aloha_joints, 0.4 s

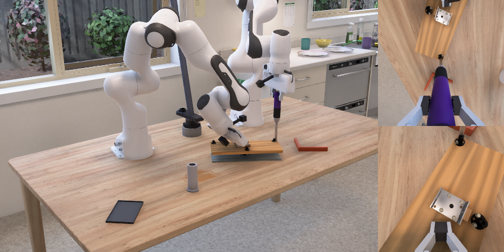R joints -6 28 50 139 120 9 12, 378 -29 68, 6 62 -78, 100 -9 0, 0. L joints 42 -15 -14 145 -3 49 -73, 441 153 262, -1 -1 -100, -97 23 1, 30. Camera 1762 -1279 768, -77 55 -31, 59 81 -2
[0.737, -0.256, -0.245, 2.538, -0.055, 0.853, -1.270, 0.38, -0.106, 0.487, 0.864, 2.429, 2.093, 0.152, 0.201, 0.00]

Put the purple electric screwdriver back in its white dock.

[0.734, -0.265, -0.240, 2.533, -0.061, 0.867, -1.259, 0.00, -0.097, 0.495, 0.853, 2.424, 2.099, 0.153, 0.191, 0.00]
